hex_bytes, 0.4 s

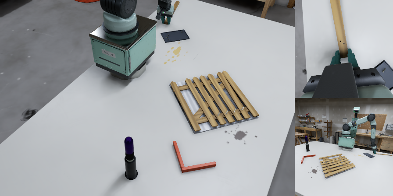R 119 942 1566, 11 94 33, 95 0 -31, 26. Camera 958, 0 72 69, 100 0 0

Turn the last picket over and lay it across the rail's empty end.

89C80D6637E77E4826C08
